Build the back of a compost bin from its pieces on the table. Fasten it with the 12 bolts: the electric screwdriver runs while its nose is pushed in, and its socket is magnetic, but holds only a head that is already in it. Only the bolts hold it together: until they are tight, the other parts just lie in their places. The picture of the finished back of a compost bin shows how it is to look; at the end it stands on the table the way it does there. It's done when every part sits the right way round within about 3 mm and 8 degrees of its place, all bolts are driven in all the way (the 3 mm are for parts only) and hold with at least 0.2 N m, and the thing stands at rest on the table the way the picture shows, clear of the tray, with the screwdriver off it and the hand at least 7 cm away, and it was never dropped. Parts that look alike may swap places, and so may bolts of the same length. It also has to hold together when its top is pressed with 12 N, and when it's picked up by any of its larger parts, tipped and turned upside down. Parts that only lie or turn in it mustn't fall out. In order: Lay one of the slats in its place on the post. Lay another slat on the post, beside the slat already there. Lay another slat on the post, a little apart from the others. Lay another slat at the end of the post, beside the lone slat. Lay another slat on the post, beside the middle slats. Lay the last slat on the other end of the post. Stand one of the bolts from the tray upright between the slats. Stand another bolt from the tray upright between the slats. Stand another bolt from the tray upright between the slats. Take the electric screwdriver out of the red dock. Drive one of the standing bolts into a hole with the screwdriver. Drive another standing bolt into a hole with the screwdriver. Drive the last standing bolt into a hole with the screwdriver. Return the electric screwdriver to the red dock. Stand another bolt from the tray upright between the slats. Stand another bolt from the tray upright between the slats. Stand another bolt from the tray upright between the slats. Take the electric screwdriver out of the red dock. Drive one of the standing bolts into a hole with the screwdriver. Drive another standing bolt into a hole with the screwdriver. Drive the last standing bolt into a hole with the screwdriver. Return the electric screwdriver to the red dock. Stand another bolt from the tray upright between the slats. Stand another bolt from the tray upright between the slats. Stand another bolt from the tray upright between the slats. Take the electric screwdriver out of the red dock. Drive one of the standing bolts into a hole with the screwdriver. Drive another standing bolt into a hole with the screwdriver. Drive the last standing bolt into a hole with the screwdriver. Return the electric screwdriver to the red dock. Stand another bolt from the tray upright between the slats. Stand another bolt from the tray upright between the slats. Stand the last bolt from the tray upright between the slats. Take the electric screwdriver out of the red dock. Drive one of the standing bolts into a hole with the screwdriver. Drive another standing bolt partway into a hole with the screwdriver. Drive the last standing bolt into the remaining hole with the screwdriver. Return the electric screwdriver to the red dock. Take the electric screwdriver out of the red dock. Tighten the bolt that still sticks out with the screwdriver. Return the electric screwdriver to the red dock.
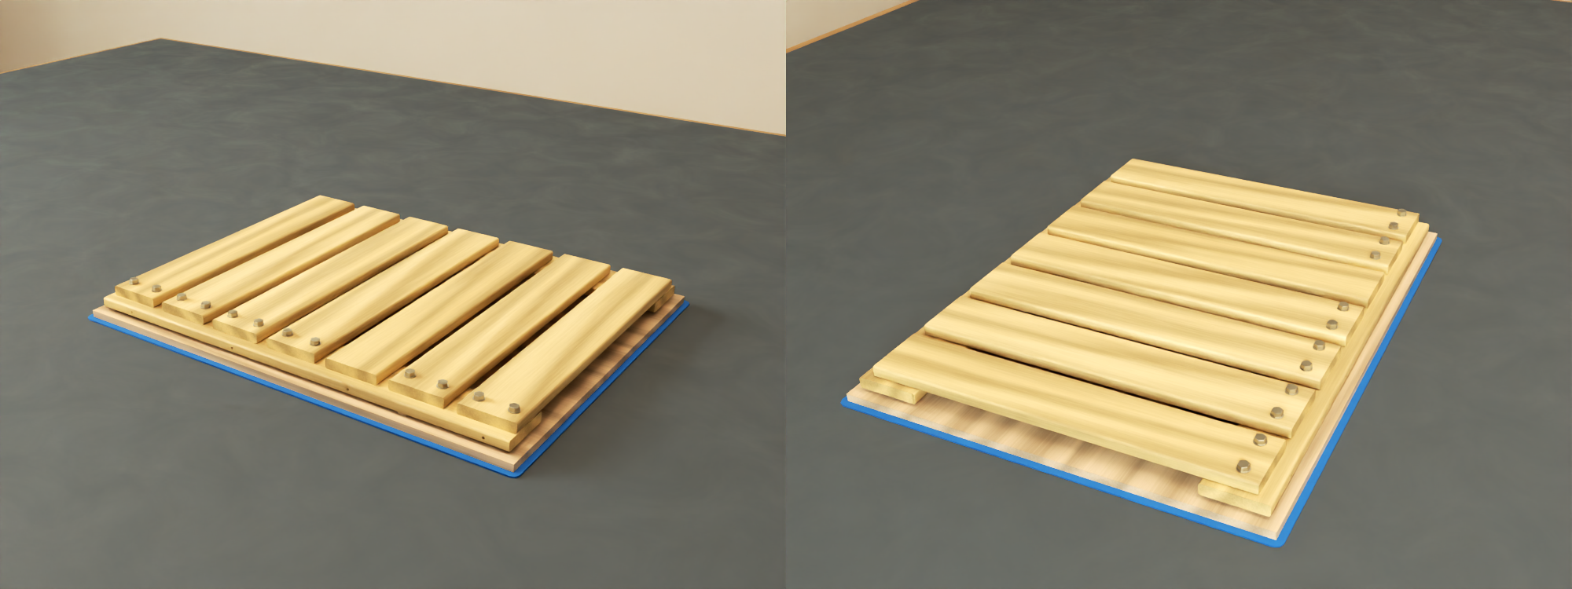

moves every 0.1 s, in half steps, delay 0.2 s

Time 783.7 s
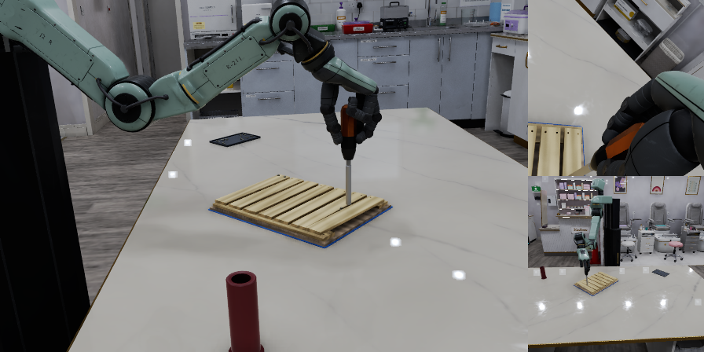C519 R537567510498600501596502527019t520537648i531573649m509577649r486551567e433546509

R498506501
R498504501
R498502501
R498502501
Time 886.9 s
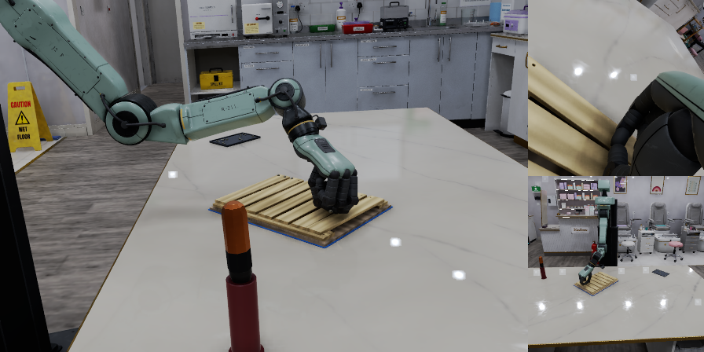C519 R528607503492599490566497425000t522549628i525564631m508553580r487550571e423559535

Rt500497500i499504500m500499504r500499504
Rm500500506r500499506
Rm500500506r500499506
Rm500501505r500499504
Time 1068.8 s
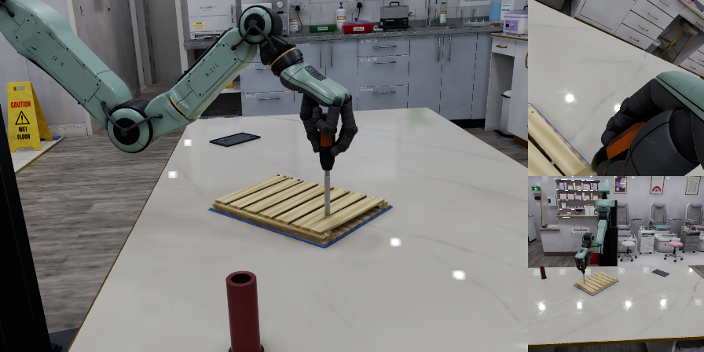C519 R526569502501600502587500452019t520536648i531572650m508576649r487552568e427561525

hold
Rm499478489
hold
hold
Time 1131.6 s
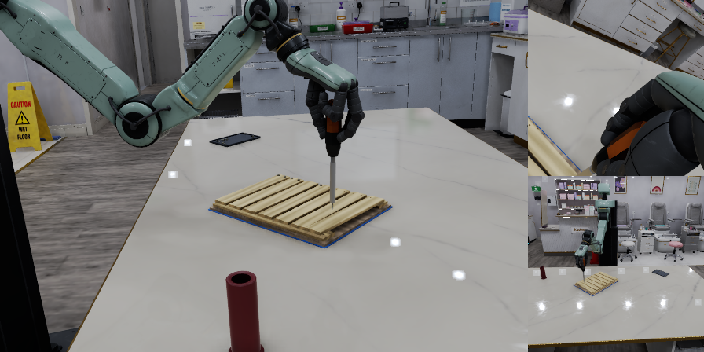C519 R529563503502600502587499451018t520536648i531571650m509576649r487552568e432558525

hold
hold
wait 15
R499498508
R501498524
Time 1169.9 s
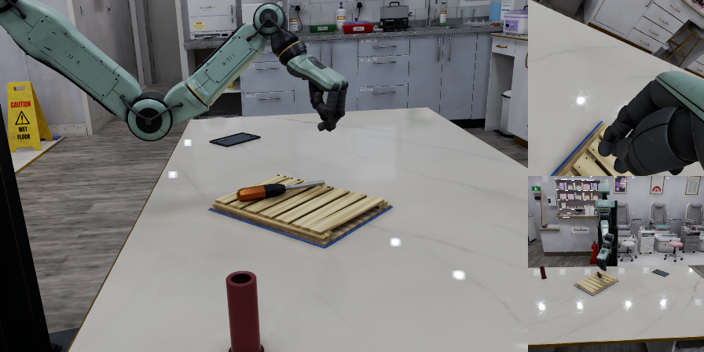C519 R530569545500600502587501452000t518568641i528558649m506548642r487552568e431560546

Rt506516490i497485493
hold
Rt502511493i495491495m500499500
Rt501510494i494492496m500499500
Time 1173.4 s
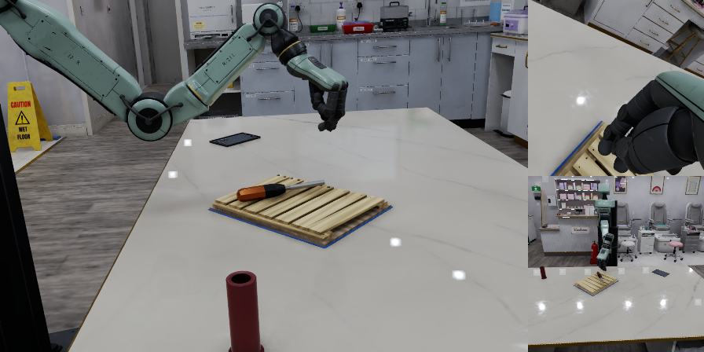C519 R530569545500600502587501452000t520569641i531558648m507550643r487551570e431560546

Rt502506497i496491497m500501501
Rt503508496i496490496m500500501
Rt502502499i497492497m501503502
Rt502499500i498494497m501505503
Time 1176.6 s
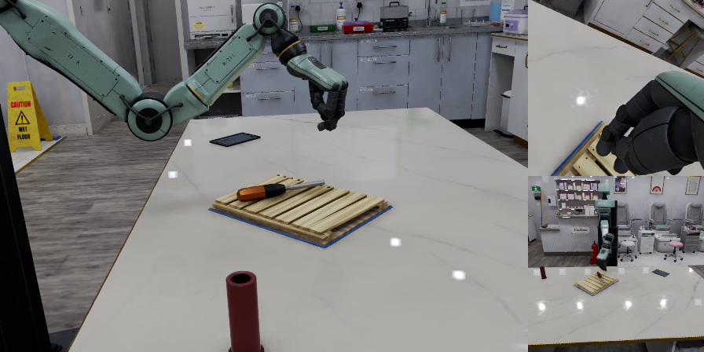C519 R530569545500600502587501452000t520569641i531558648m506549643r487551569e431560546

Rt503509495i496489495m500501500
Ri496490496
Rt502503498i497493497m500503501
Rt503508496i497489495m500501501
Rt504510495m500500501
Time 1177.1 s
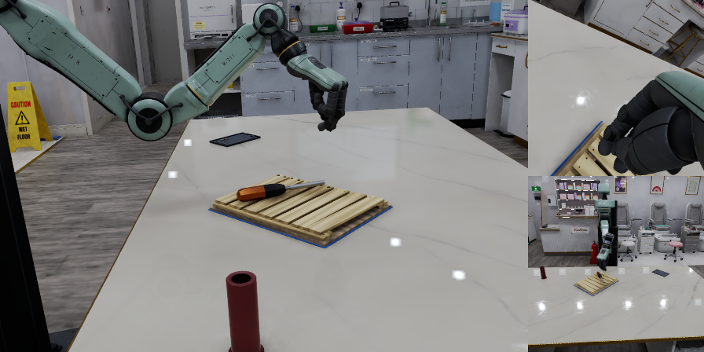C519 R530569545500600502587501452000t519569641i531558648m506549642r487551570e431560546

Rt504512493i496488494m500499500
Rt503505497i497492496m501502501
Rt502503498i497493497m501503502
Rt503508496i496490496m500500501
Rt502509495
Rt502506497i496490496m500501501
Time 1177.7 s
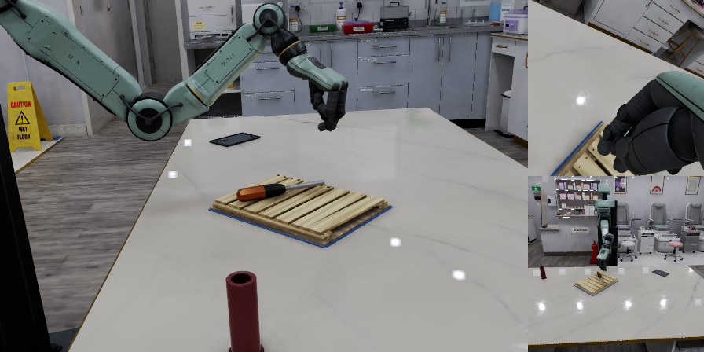C519 R530569545500600502587501452000t520569641i531558649m507549643r487551570e431560546

Rt502502499i497492497m501504502
Rr500499501
Rt502501499i498492496
Rt502501500i498492497
Rt502503498i497492496
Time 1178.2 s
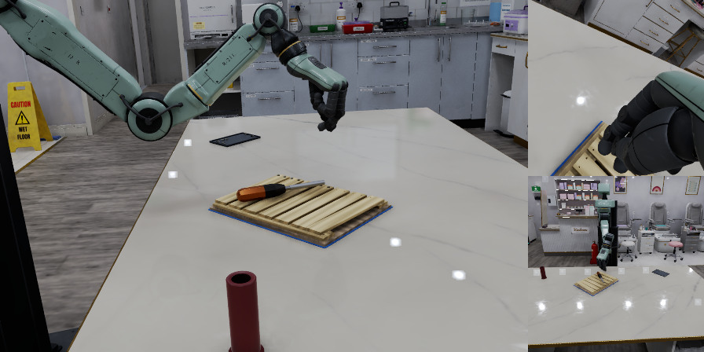C519 R530569545500600502587501452000t520569641i531558649m507549643r487550571e431560546

Rt502506497i496491496m500501501
Rt501501500i497493497m500504503
Rt502507496i496490496m500501501
Rt502505497i497491496m500502501
Rt502501499i497493497m501504502
Rt502506497i496490496m500502501
Rt503511494i496489495m500499500
Rt503510494r500501499
Rt503507496i497490495m500502501
Ri496491496m500502501
Rt503511494i495489495m500499500
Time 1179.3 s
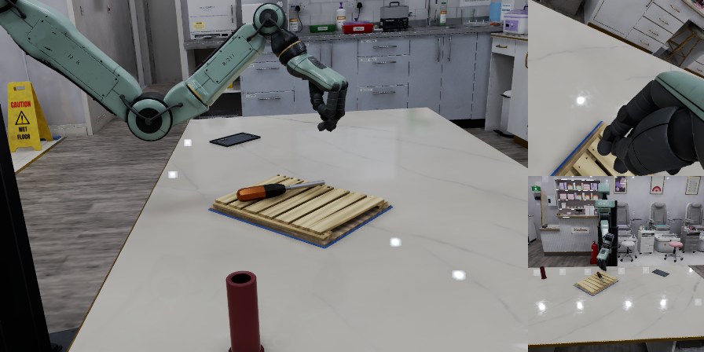C519 R530569545500600502587501452000t520569641i531558648m506549642r487551570e431560546

Rt503513492i495488494m500498499
Rt504512493m500499500r500500499
Rt504511494
Rt505515491i497486493m500498499
Ri497486493
Rt504513493i496488495m500499500r500500499
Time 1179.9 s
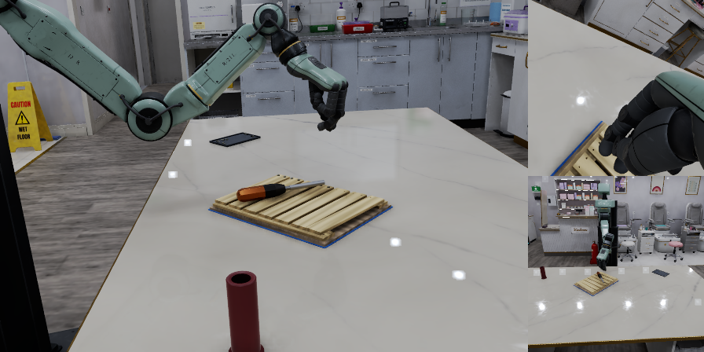C519 R530569545500600502587501452000t519569641i529558648m506548642r487551569e431560546

Rt502509495i494493497m500499500
Rm501500500
Rt502506497i496492497m500501501r500500501
Rt502503499i497492497m500503502
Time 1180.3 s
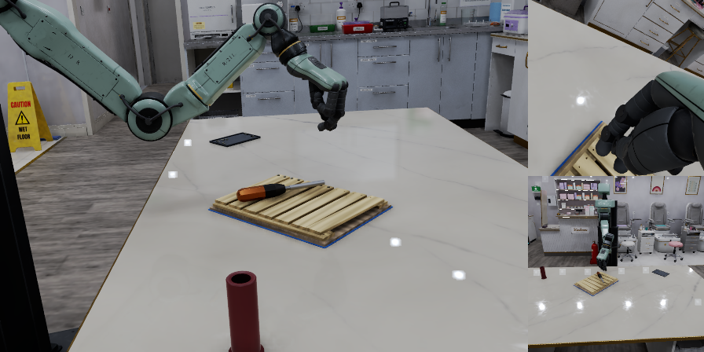C519 R530569545500600502587501452000t520570641i531558648m506549643r487551568e431560546

Rt500498501i497494497m500505503r500499502
Rm501505503r500499502
Rt502499500r500499502
Rt502505497i497491496m500502501
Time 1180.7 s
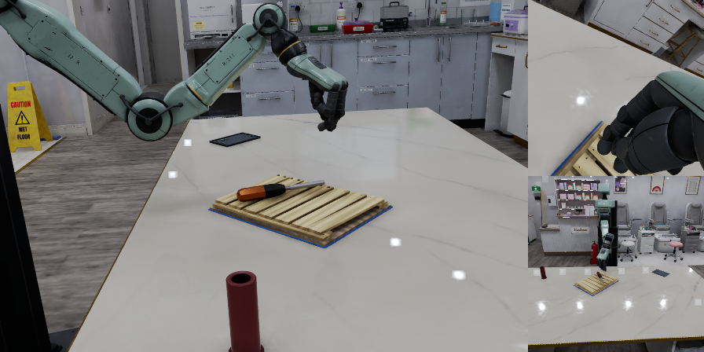C519 R530569545500600502587501452000t520569641i531559649m506549643r487550570e431560546

Rt502506497i496490496m500501501
Rt503510495i496488495m500499500r500501499
Rt503511494m500499500
Rt502503499i497492497m501503502
Rt501498501i497495498m501505503
Rt501497501r500499501
Rt500493503i498496498m501507504r500499502
Rt501496502i497494498m501506504
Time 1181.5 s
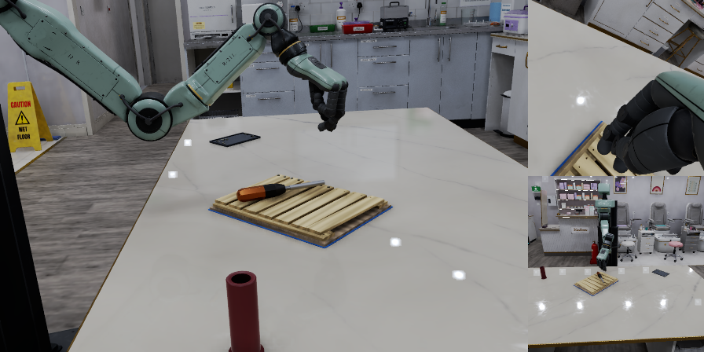C519 R530569545500600502587501452000t520569642i531559649m507549643r487550572e431560546

Rt501502499i497492497m500503502
Rt501500500i497493497m501504502
Rt501496501i497494497m501506503
Rt501499500i497493497m501505503
Rt502505498i497491496m500502502
Rt503513493i496487494m500498499r500500499
R500496500t502508495i496489495m500500501r500501498
R500488500t501499501i497494498m501505503
R500476500t500498501i496495498r499500500e500478500
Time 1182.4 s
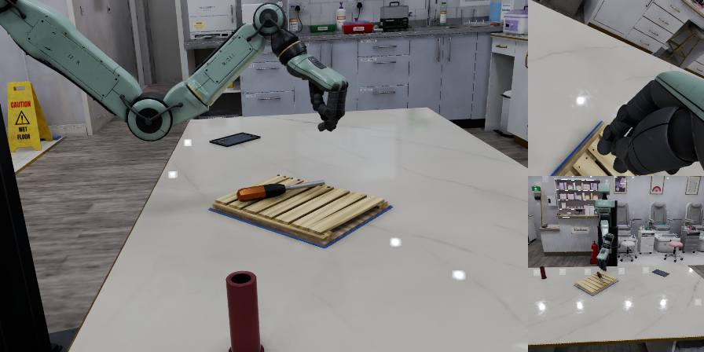C519 R530569545500600502587501452000t521569641i532558649m507549643r487550572e431560546

R500466500t501503499i496492497m500503502r500499501e497462500
R500456500t500494503i497496499m501507504e497452500
R497450500t501496502i498495498m501506504r500500501e497448500
R500440500t501493503i498495498m501507504r500500501e497440500
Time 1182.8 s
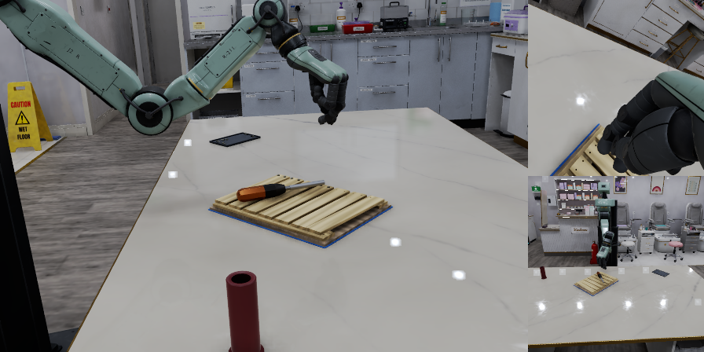C519 R530563545500600502587501452000t520569642i531560649m507549643r486550571e431553546

R500436500t500491504i498497499m501508505r500500502e497430500
R500432500t500492503i498496498m501508504e494422499
R500430500i498496498e489416498
R500432500e484410499
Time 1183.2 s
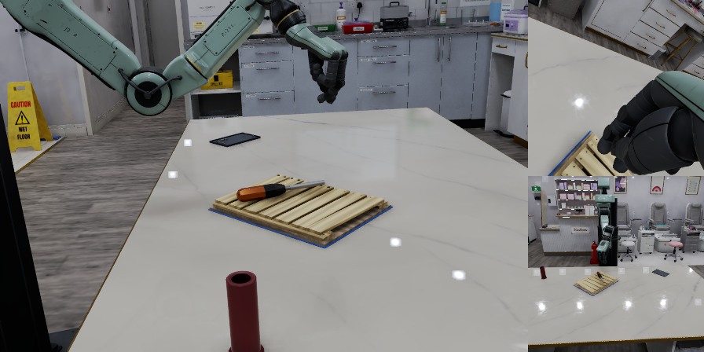C519 R530549545499600502587501452000t520568642i531561650m507549643r487550573e433541547

R500436500t502504498i497491496m500502501e479408499
R500442500t502507496i496489495m500501500r500500499e475410497
R499450498t502508496m500500501r500500498e470414497
R499460498t503509495i496489495m500500501r500501497e468420497
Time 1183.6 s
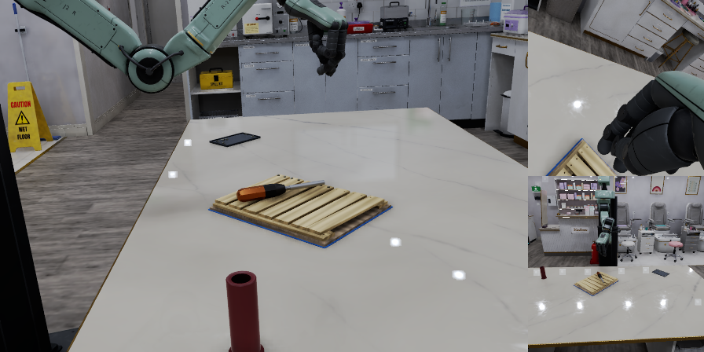C519 R530534545499600502587501452000t520569641i531559649m507549643r487550574e435529547

R500472500t503509495e468430497
R500484500t502505497i497491496m500502501e469444496
Re473460498
Rt502506497i496491496e479474499
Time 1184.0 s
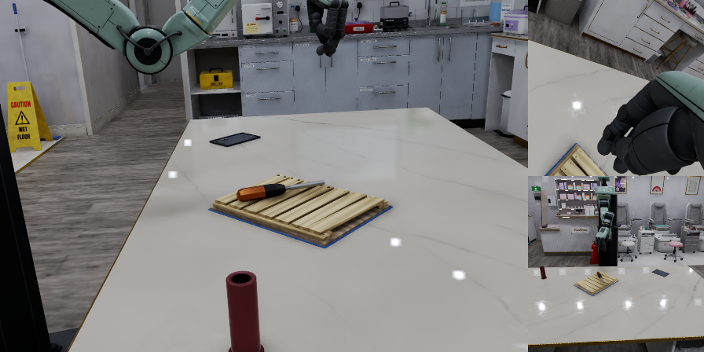C519 R530526545499600502587501452000t520569641i531558649m506549643r487551571e434520547

Rt503511494i495489495m500499500
Ri495488495r500500499
Rt503509495i497488495
Ri497488495m500501501
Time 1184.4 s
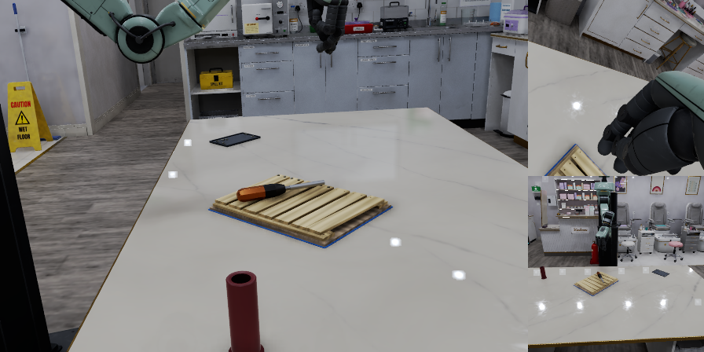C519 R530526545500600502587501452000t519569641i530559649m506549643r487551571e431517546

Rt503505497i497490495m501502501
Rt503504498i497492497m500503502
Rt502496502i500502501m500501499r500500501
R500498500t500477509i500524506m499495485r500499502
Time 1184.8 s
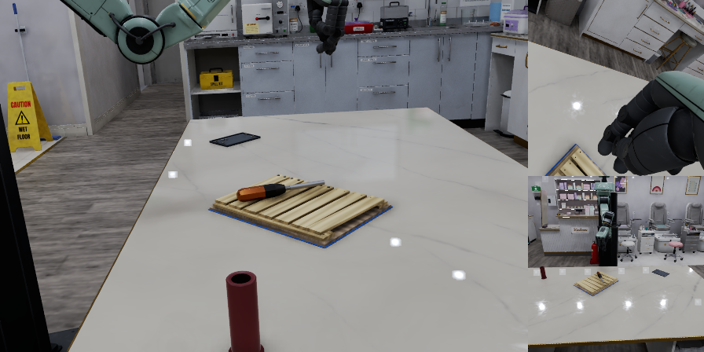C519 R530526545500600502587501452000t520569641i530559649m507549643r487551570e431517546

Rt495443510i495547504m500495463r500498505
Rt495430508i491559499m501502453r500499507
Rt499434507i490551496m501506461r500499507
Rt502466497m501506486r500499505
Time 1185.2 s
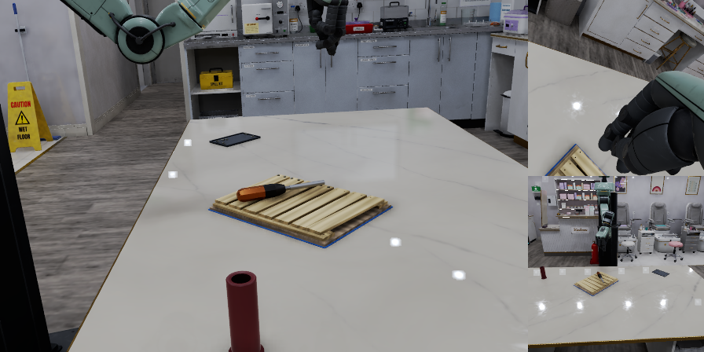C519 R530526545500600502587501452001t521546650i530588655m506544619r487549573e431517546

Rt503480496i496512496m501503497
Rm501502498r500500501
hold
hold
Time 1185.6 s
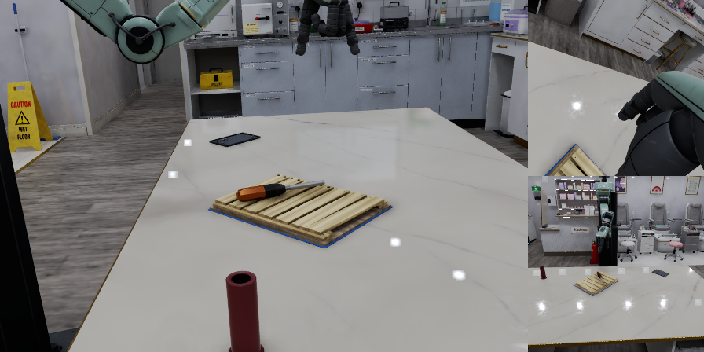C519 R530526545500600502587501452076t519491649i520623649m508551592r487548579e431517546

R496504498500502500500t501503501i500497501
R486514495500508500500t501505501
R473528491500514500500t501507501i500496500
R456544485500520500500t500504500i500497500
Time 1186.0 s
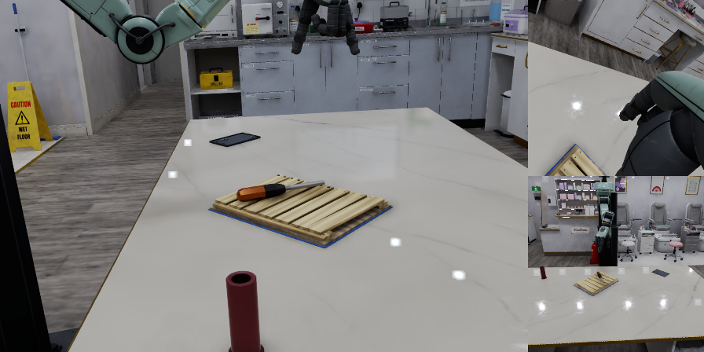C519 R530527544500600502587501450079t519488648i520620650m508553590r487548580e430518546

R445556481500524500500t500505500i500497500
R439564479500528500500t500505500i500496500
R437566477498528501500t500507500i500493500
R436566478498528501500i500491500
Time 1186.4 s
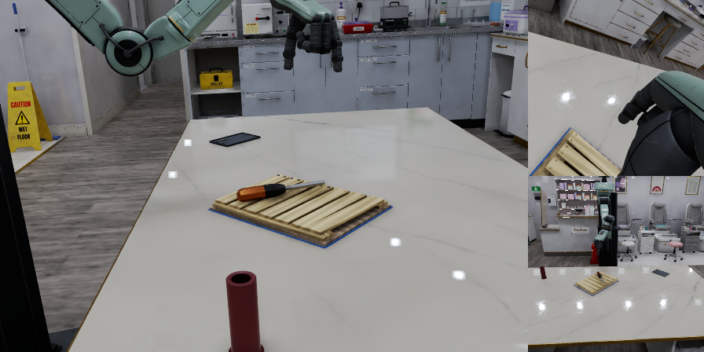C519 R520538541500600502577501437070t520496649i520616650m508553590r487548580e419527546

R436564478500530500500t499506500i499496500
R439562479500530500500t500505500i500496500
R439562479500528503500t500507500i500495500
R440566478500528503500t500509500i500491500
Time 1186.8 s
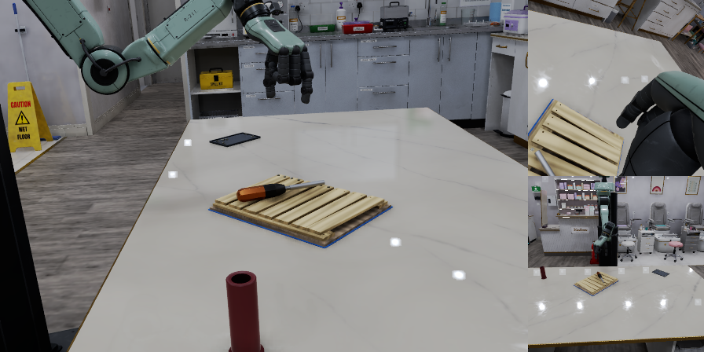C519 R506552536501600502561501421058t520503649i519608650m508553590r487548580e405535545

R441568479498528501500t500510500i500490500
R443564481498526501500t500506500i500495500
R447554480500524500500t500510500i501491500m500500498r500500499
R461540485500518500500t501524497i502478497m500499496r500500497
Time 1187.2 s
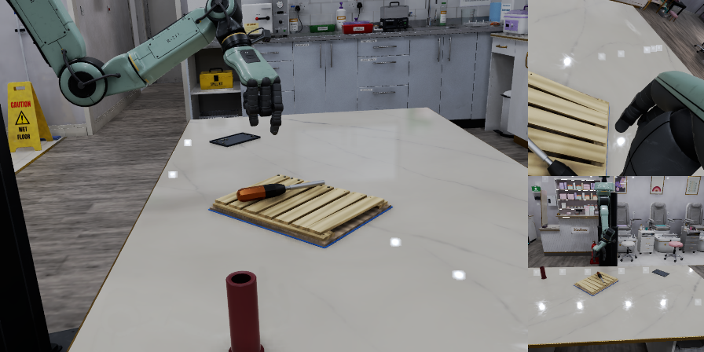C519 R492567531501600502542501409043t520513649i520598650m508553590r487548580e393540544

R474524489500512503500t502538492i504463491r500500496
R489512496t500498500i499503500m499500500r500500499
Rm500500503r500500503
R500500500500500500500
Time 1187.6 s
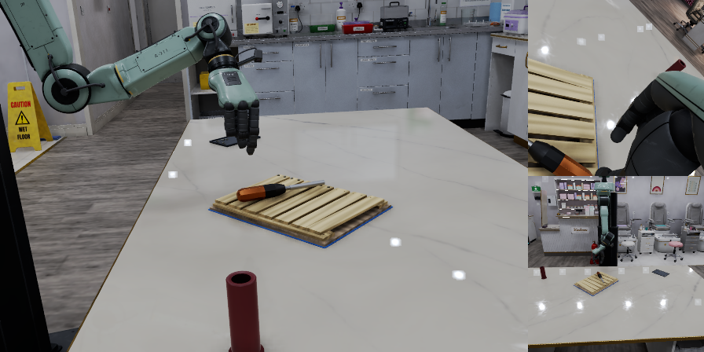C519 R485575528501600502531501405000t521542645i522569645m508552586r487548576e388541543

R500498500m500500502
hold
hold
hold
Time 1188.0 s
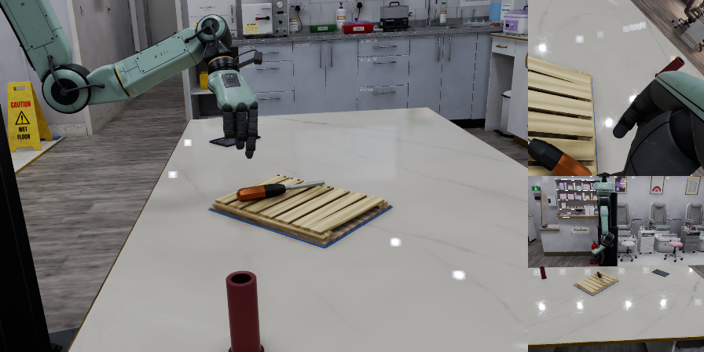C519 R485575528501600502531501405032t520521648i519592650m508552589r487548580e388541543

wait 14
Rt500501500i500499500
R500512500t500503500i500497500
R501530502t500507499i501493499m500500498r500500498
R500544503500502500500t501513498i502487498m500500496r500500496
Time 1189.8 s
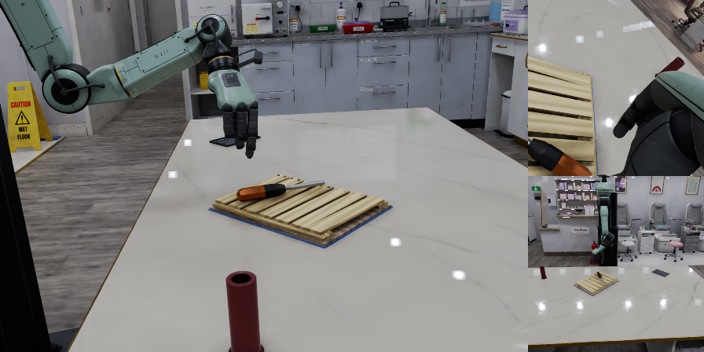C519 R485576528501600502531501405031t520521648i520591650m508552589r487548580e388542543

R500548503t501518497i502483497
R500550503500502500500t500496501i499504501m500500499r500500499
R501552502t499492502i498508502m500500503r500500503
R501546502499502498500i498510502m500500503
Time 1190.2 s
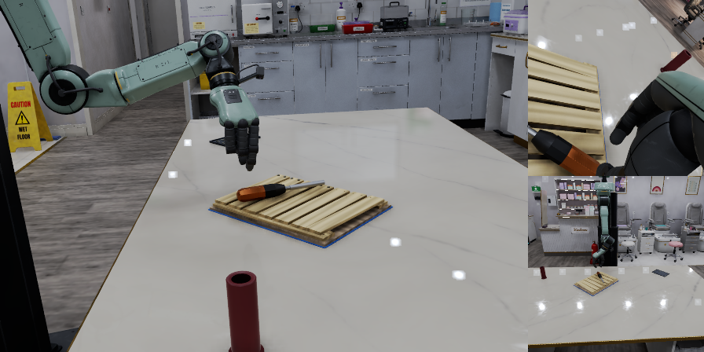C519 R485586529500600502530501404011t521535647i521577648m508552586r487548576e387542543

R500540500i499502500m500500503
R499532498r500500501
R497524500t500501500i500499500
R500520500
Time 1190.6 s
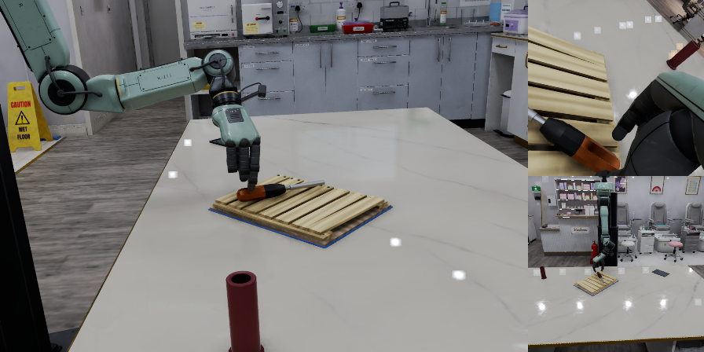C519 R485596529501600501529501404026t519525649i519587650m508552589r487548579e386542543

R500520500
R500520500t500502500i500498500
R500518500t500501500i500499500
R499512498
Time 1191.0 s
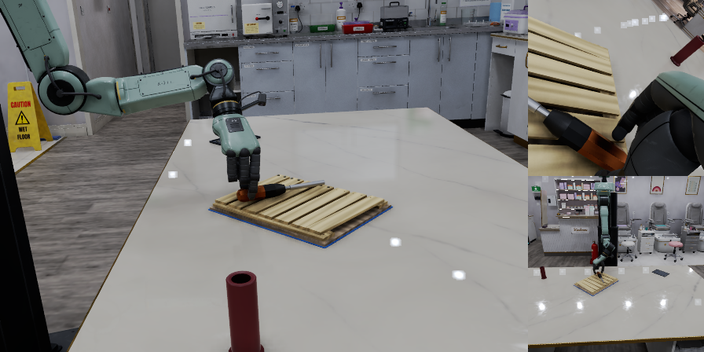C519 R485600529501600501529501404024t520526649i520586650m508552589r487548580e386542543

hold
R500500500
hold
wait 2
R502500499
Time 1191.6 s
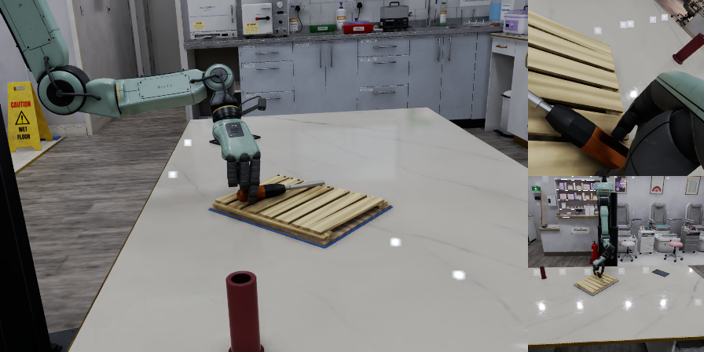C519 R485602529501600501529501404023t520527649i520586650m508552589r487548580e386542543

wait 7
Rt500504499i500495499m500501500r500500499
Rt500510498i501490498m500500497r500500497
Rt501515497i502485497m500500496r500500496
Rt501513497i502488497m500500496
Rt501509498m500500496r500500497
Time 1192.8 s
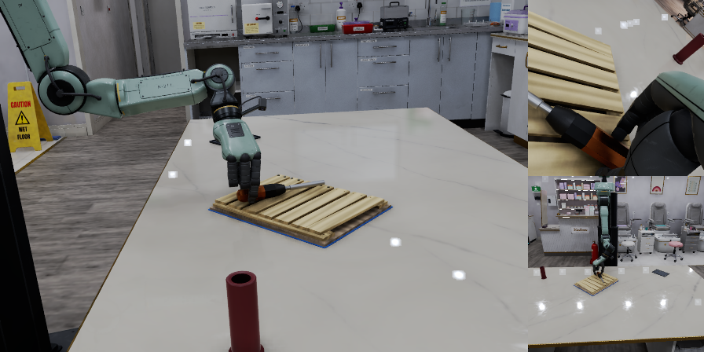C519 R485602528501600501529501404014t520533647i520580649m508552588r487548578e386542543

Rt500508499i501492499m500500496r500500497
Rt500506499i500494499m500500496r500500497
Rt500503500i500496500m500500496r500501497
Rt500501500i500498500m500500496r500501497
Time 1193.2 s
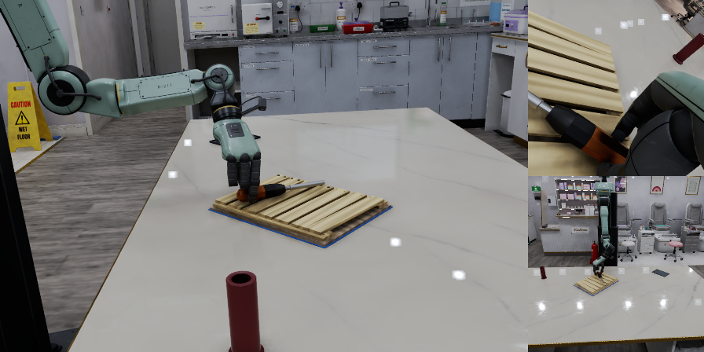C519 R485602528501600501529501404011t520535648i521578649m508552582r487548574e386542543

Rt500499500i500501500m500501497
Rt500499500m500501500r500501499
Rt500498500i500501500m500500503r500500501
Rt500505499i500495499m500500504r500500502
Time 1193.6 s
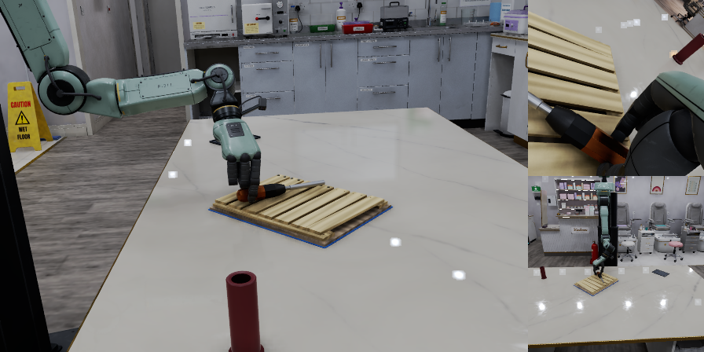C519 R485602528501600501529501404014t520533648i520580649m508553578r487550570e386542543

Rt501510498i501490498m500500502r500500501
Rt501514497i502486497m500501498r500501499
Rm500500497r500501497
Rt501510498i502489498m500500497
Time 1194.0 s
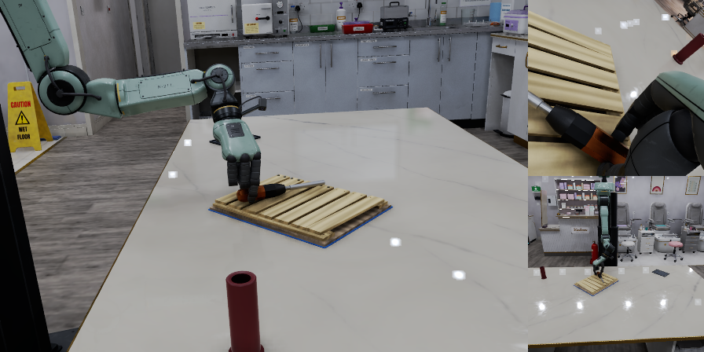C519 R485602528501600501529501404012t520535648i521578649m508553581r487550571e386542543

Rt500507499i501492498m500501497r500501497
Rt500504499i500495499
Rt500503499i500497499r500501499
Rt500502500i500498500m500499502r500499502
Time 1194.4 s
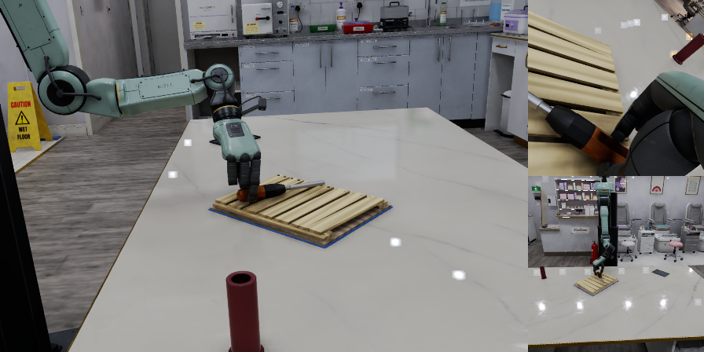C519 R485602528501600501529501404013t520534648i520578650m508554576r487552568e386542543

Rt500501500i500499500m500499504r500499503
Ri500499500m500499505r500498504
Rt500503499i500496499m500499505r500499504
Rt501507498i501492498m500500502r500500502
Rt501510498i502489497m500501498r500501499
